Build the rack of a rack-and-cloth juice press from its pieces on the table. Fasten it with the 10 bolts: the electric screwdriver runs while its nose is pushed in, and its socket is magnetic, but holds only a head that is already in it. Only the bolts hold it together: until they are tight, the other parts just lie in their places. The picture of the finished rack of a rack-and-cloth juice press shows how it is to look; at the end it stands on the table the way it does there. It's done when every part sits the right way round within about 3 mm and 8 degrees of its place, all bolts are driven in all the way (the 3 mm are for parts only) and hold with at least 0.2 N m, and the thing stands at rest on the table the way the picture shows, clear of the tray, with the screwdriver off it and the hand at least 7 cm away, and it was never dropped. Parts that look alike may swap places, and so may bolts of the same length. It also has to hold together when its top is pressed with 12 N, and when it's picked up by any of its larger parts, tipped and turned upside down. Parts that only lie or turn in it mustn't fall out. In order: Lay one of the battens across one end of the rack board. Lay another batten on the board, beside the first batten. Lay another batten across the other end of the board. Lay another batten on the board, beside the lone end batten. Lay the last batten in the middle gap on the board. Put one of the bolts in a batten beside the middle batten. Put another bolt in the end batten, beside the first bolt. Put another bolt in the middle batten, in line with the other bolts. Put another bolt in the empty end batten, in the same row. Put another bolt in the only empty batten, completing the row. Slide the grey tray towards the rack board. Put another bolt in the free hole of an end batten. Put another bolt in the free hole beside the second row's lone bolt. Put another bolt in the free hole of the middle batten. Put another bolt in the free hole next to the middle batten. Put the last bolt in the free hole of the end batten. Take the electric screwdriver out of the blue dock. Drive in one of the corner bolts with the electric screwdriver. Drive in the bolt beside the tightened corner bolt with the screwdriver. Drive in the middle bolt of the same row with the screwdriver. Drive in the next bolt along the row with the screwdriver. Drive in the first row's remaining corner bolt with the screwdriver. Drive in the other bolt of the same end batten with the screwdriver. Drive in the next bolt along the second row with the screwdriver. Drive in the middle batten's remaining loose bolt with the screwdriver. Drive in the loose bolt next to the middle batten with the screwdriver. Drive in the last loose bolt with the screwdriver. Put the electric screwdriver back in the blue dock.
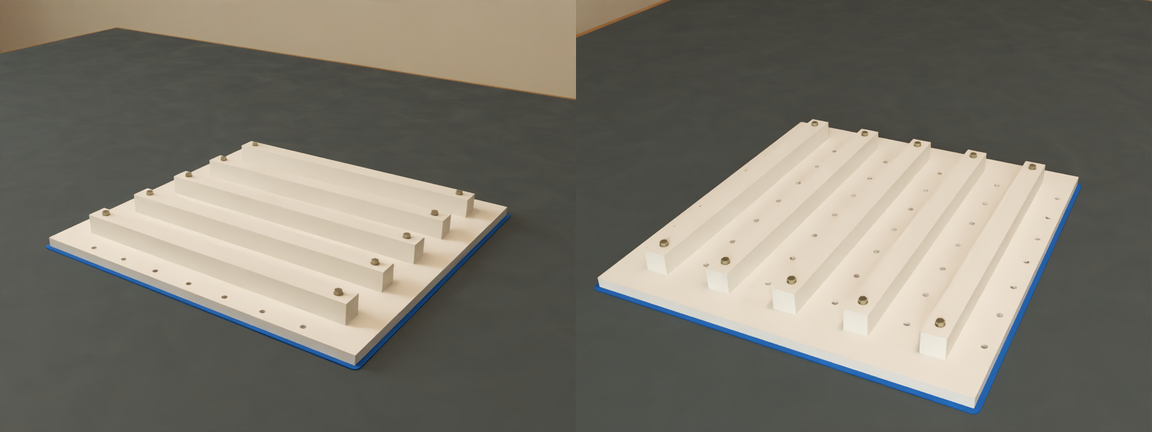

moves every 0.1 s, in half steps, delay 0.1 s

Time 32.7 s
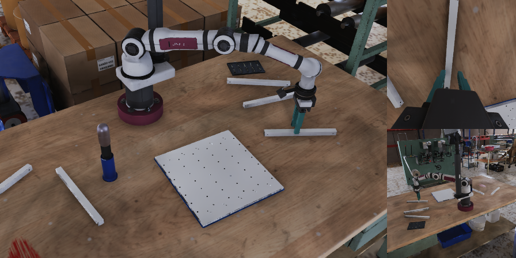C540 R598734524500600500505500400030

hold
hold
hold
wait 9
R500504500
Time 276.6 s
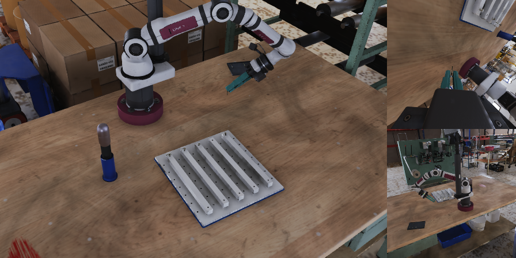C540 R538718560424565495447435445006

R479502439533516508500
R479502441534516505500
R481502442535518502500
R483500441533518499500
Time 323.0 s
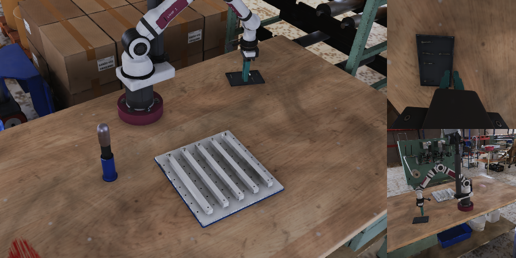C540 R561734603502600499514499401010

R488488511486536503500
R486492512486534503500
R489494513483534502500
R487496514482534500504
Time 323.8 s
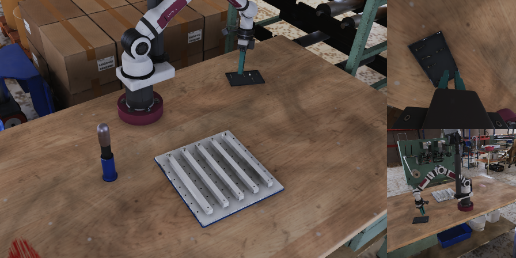C540 R556730608496597478467478408014

R489502513482532491500
R489502513484532490500
R490500512483532489503
R490500512482530487500
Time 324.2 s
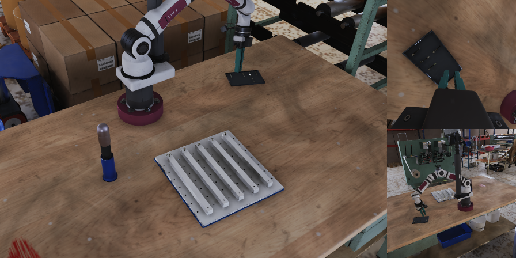C540 R554730611495594467445470422014

R490502512484530486500
R490504512484530486495
R490502512485530483500
R491502514484530481500
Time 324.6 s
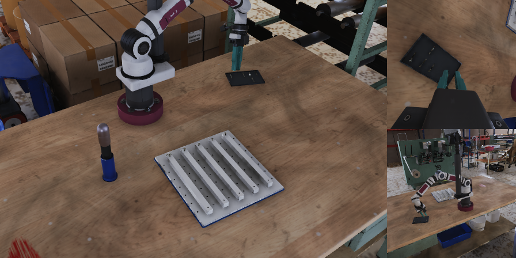C540 R552730613496590457427468440017

R490504512485530481506
R489504510485530481500
R493506508487530480500
R493508508487528480500
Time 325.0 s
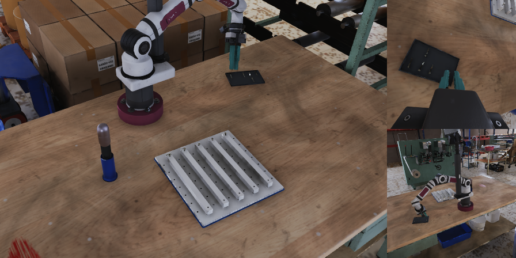C540 R550730615497585448412473461012

R493512508487526480500
R492516511490522480500
R496520509494514488500
R500520504497506495500
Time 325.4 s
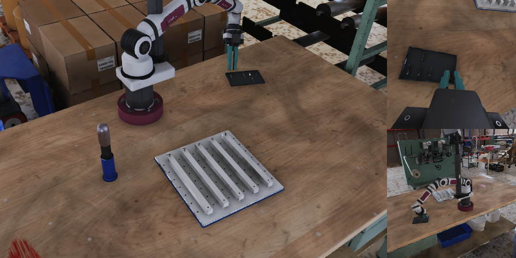C540 R548732617498581441404483479012

R501516502
R501508502
hold
hold
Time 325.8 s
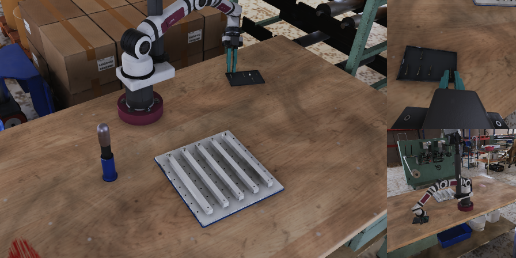C540 R548736618499580440402486484012

R500500500
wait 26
R500504500
R500510500
R500512500
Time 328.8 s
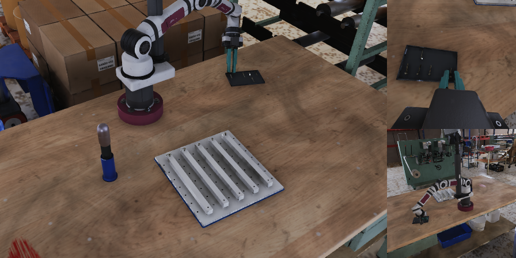C540 R548736618499580440402486483012

R500510500500500500503
R503508501500504500500
R503506501500512500500
R502504499502514490495
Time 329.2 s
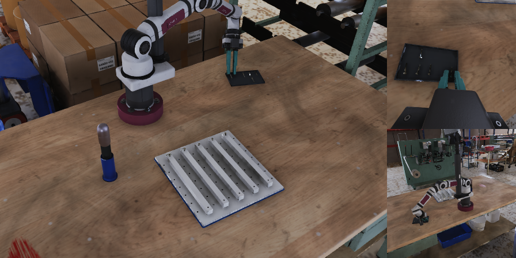C540 R548738618497580440402486485015

R502502499503508476500
R500502500502502474500
hold
hold
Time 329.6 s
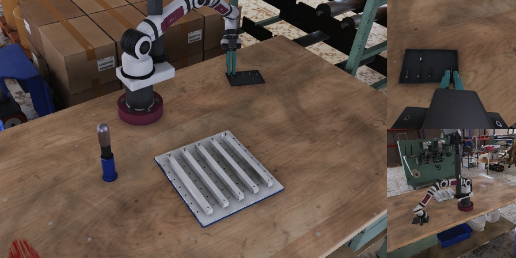C540 R548739618505581441400499491009

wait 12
R500502500
R500502500500500500491
hold
hold
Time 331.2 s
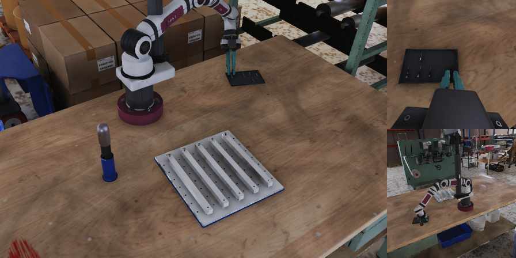C540 R548739618505581441400500490007

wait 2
R500498500
R500494500
R500488500
R500482500
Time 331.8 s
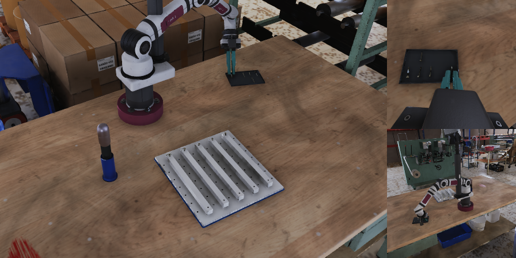C540 R548738618505581441400500490006

R500482500
R500484500
R500490500
hold
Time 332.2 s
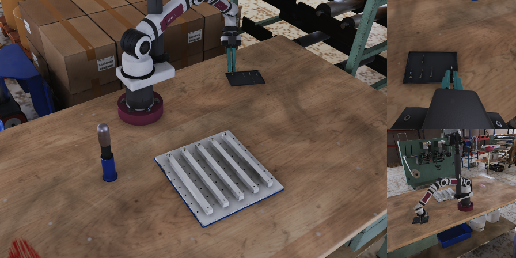C540 R548735618505581441400500490006

hold
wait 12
R500496500
R500490500
R500480491
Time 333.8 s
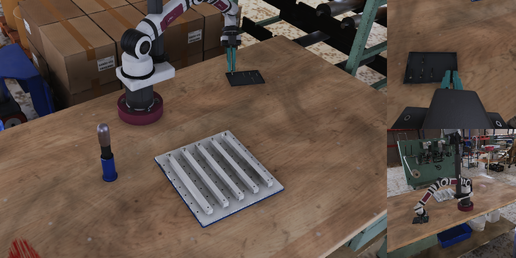C540 R548735618505581441400500490006

R496472475497500504500
R489470449495496512500
R485474422489492522500
R484480412485488528500
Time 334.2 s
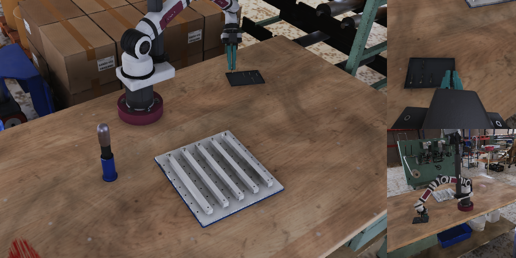C540 R547730613504580440401497489006

R485482420484484531500
R488486429487480531500
R487488435490480532500
R485490436492480533500
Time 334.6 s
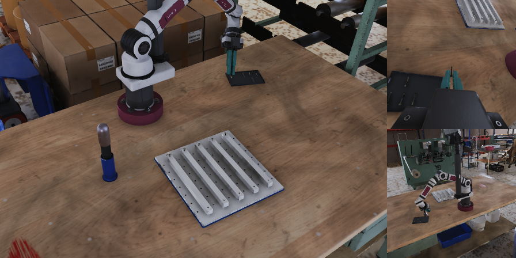C540 R545726597495575433405476479006

R486488433492480533500
R487490432493480535500
R489490431495482534500
R489492431496484536500
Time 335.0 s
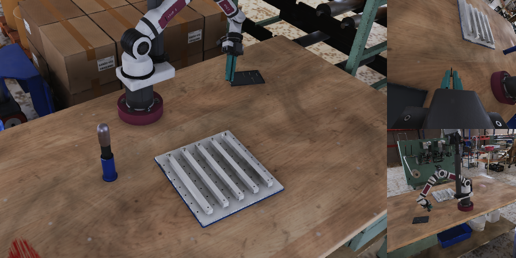C540 R542724583488570429417454468006

R490490433498484535500
R488488434499484537500
R486488433501484538500
R487492432501486538500
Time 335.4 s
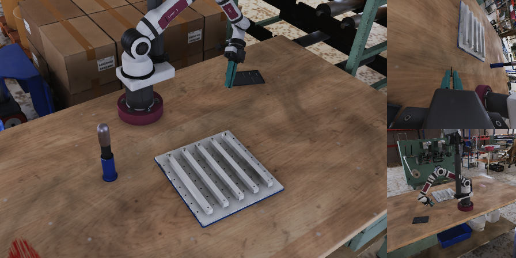C540 R540722569480565427435435460006

R489494431503488537500
R489494431505488536500
R490494429508488537500
R488492425510490537500
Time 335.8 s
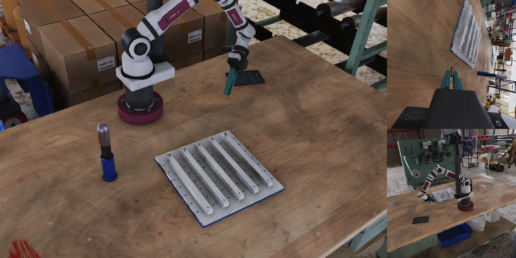C540 R537720555471561426458423453006

R483492423512492537500
R481492424513492534500
R483492423514492536500
R484492421516492535500
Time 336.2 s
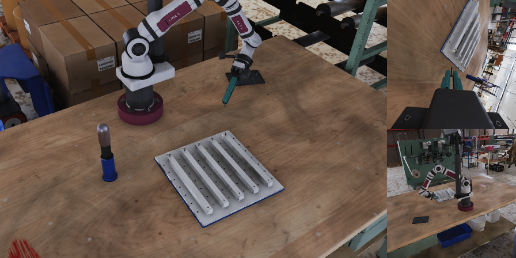C540 R534719540460559430481420444006

R485494418519492533500
R485496413521494532500
R485498413523494531500
R484500412524492528500
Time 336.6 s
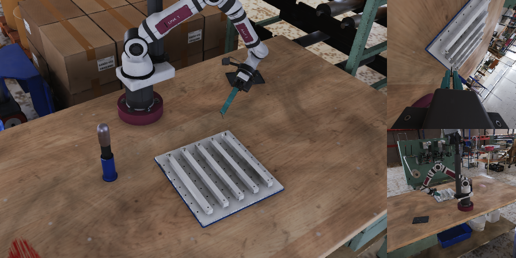C540 R531717523449557436502426433006

R486500413525492527500
R487500410526492525500
R486500408528492524500
R485502406530490523500
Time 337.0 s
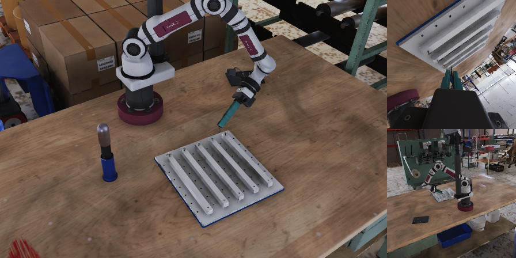C540 R528717505441558444518442421006

R488504403531488520500
R490504402530486518500
R488506403529484517500
R486506399529482517500
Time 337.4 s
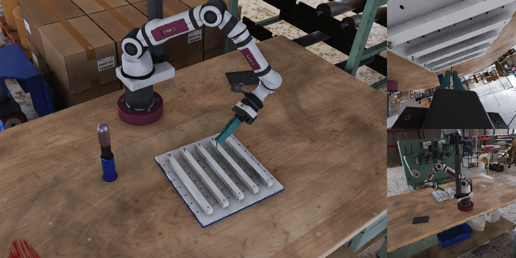C540 R526718486435560453531464412006

R482508392531480516500
R482508388530478514500
R484506387526476511500
R488508389520480508500
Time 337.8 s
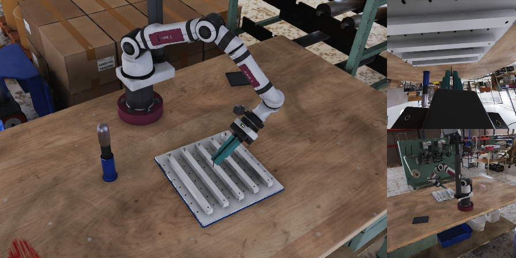C540 R522720465434563459544488411006

R486510390513486503500
R486516404
R489524422498496496500
R494530449496498497500
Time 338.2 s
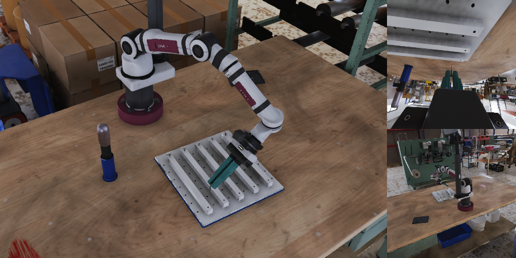C540 R519722444435565460552500415006

R498528474496500497500
R500522491
R501514497
hold
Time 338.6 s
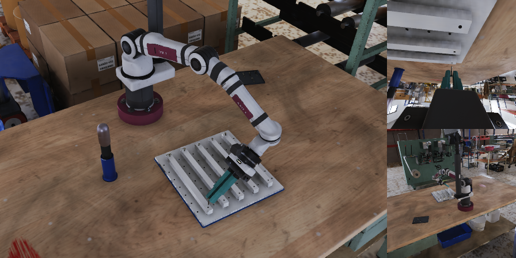C540 R518727437436565459552497415006

hold
hold
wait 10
R500502500
R500504500
